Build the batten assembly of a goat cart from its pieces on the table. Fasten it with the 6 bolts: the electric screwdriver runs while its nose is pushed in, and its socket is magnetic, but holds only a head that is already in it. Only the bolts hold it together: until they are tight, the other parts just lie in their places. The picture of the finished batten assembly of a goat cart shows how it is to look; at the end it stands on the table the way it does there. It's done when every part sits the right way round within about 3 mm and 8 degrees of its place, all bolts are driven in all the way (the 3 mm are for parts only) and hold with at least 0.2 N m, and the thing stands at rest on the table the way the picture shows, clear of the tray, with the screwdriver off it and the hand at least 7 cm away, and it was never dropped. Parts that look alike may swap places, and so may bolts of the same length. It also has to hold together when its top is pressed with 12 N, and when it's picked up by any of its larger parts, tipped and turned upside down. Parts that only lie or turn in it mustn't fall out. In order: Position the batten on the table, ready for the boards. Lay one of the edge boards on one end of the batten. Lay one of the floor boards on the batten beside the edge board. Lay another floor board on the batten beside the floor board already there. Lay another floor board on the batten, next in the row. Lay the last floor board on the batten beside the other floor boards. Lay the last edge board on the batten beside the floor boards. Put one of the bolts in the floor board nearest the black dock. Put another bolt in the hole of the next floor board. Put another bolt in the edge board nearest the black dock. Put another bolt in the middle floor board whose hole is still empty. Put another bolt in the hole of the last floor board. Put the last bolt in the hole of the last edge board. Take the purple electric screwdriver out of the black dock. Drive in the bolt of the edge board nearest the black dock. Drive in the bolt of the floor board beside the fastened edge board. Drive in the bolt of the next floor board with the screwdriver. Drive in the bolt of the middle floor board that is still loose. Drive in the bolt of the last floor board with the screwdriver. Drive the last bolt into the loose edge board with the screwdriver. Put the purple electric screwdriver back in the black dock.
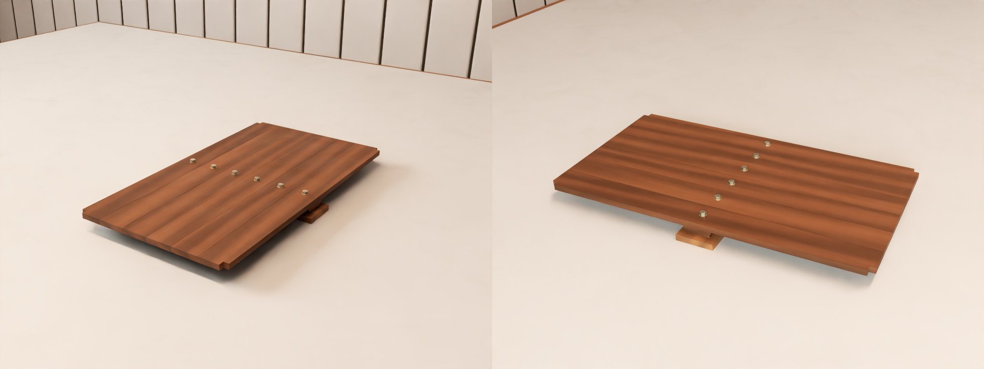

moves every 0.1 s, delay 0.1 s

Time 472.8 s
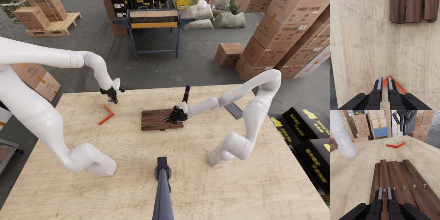C556 R506685356413549494502517599008e646607368 L412668385502600501507501400011e373546330

R551500517480513486500
R553502517479514486500
R554502518480515486500
R554503518481516486500
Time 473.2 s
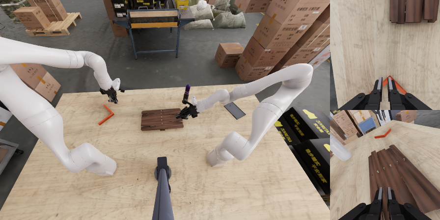C556 R528685362422563494526541587008e651586351 L412668385502600501507501400011e373546330

R554503518481517485500
R555503517482518485500
R555503518483519485500
R555503518484519485500e478466486
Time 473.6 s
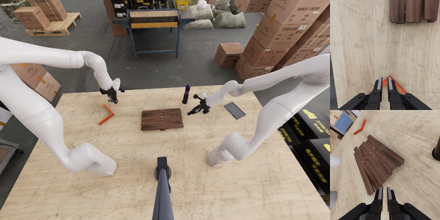C556 R547685368433574494552552568008e648571342 L412668385502600501507501400011e373546330

R555503518485520485500
R555503517486521485500
R554503518487522485500
R555502518488522485500
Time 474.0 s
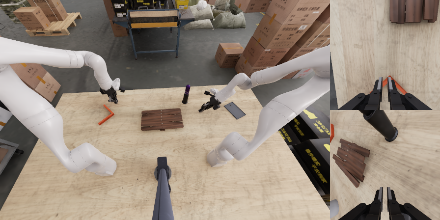C556 R570686375447585494578551537008e639559337 L412668385502600501507501400011e373546330

R555502518489522485500
R555503517489523485500
R554503517491524485500
R555502517492524484500
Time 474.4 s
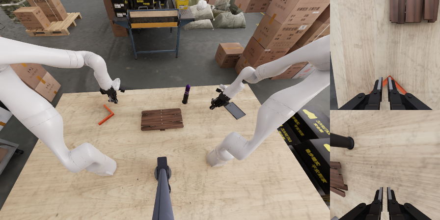C556 R592687381463593493593538501008e629552338 L412668385502600501507501400011e373546330

R556502518493524484500
R556502518494524485500
R554503517496524486500
R549504515497523486500
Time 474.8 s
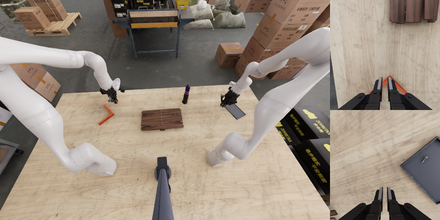C556 R615687388480598493592517465008e622550342 L412668385502600501507501400011e373546330

R541509512498519488500
R531512510499514491500
R520515506499509494500e501510513
R510515504500504496500
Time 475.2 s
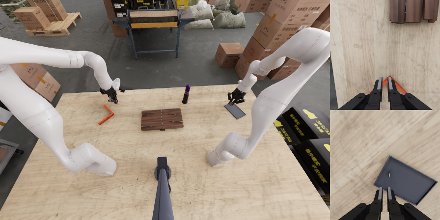C556 R632691393494600494579501439008e619554350 L412668385502600501507501400011e373546330

R503513501
R501509500500500499500
R500504501
hold
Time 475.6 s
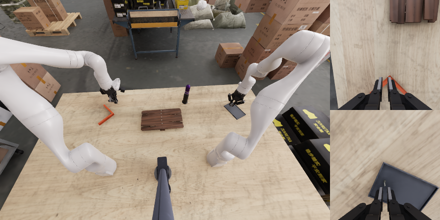C556 R634696394496600493578499437008e620556352 L412668385502600501507501400011e373546330

hold
hold
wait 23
R501502500
R501505501
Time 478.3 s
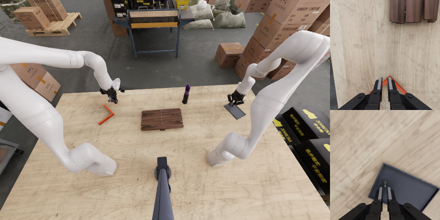C556 R634696394496600493578499437008e620556352 L412668385502600501507501400011e373546330

R501507501
R500506500
R500504500
R500502499500500500492
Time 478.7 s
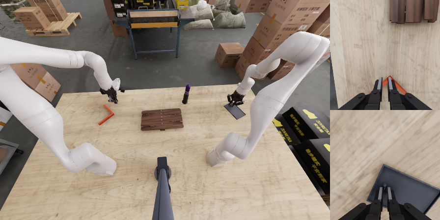C556 R634698394496600493578499437008e620557353 L412668385502600501507501400011e373546330

hold
hold
hold
hold
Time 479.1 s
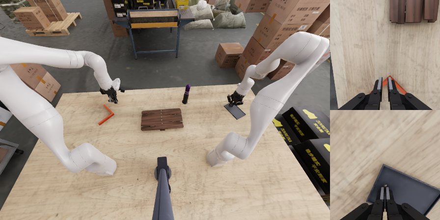C556 R634698394496600494578499437002e620557353 L412668385502600501507501400011e373546330

hold
R500500500500501500500
R500499500500506500500
R501499500500512500500
R501499501500516500500
R501500500500518500500
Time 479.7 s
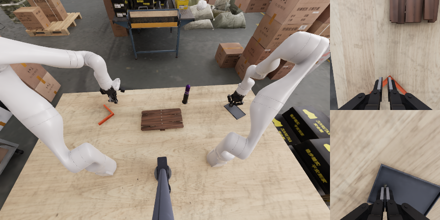C556 R634698394496600494572499431002e620557353 L412668385502600501507501400011e373546330

R501500500500513500500
R501501500500506500514
R500501501500501500505
hold
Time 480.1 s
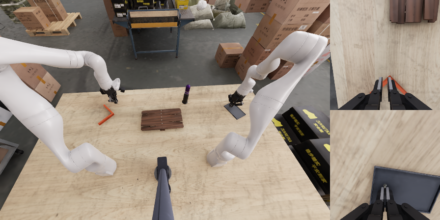C556 R635698394495600495558499419006e619557354 L412668385502600501507501400011e373546330

hold
hold
R502500501
R505500503
R508500505
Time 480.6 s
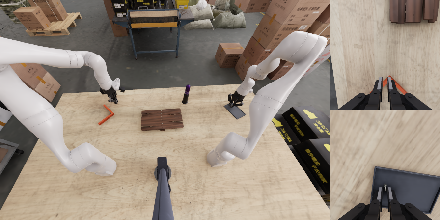C556 R635698395495600495558499419011e619558354 L412668385502600501507501400011e373546330

R508500505
R508500506
R507500506
R505500504
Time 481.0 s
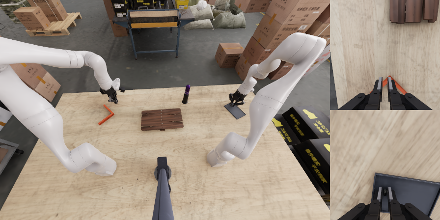C556 R638698397495600495559499419011e621559355 L412668385502600501507501400011e373546330

hold
hold
hold
hold
Re481499511
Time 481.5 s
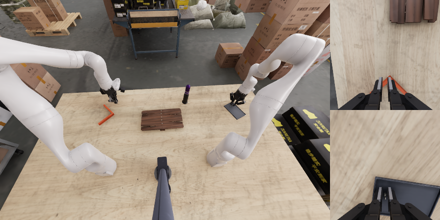C556 R639698398495600495558499419011e621560355 L412668385502600501507501400011e373546330

hold
hold
hold
hold
